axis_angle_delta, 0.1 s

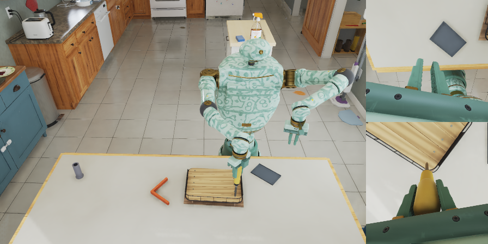R 634 -95 229, 1 0 -100, -71 70 0, 34. L 442 198 270, 0 -1 -100, -26 -97 1, 16. Base. Camera 1642 -248 1305, -79 -8 -60, -7 100 -4

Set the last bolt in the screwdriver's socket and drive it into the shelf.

right position: -0.1 0.0 -0.6; gripper: 0.0
left position: 0.0 0.0 0.0
base: 0.0 0.0 0.0
